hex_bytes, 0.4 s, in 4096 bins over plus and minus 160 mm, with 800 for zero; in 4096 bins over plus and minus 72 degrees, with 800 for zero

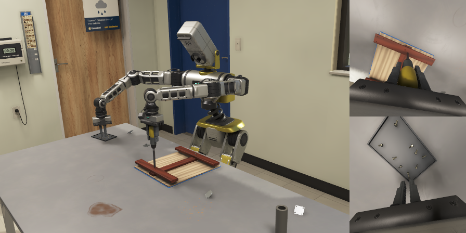R -480 731 2119, 0 100 -1, 95 0 30, 11. L -133 582 1611, -1 100 -1, -74 0 67, 34. Base. Camera 1529, -1 29 96, 100 5 0

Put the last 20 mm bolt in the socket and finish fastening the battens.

800800800800800800E7481180B81D800800800C6E800800800
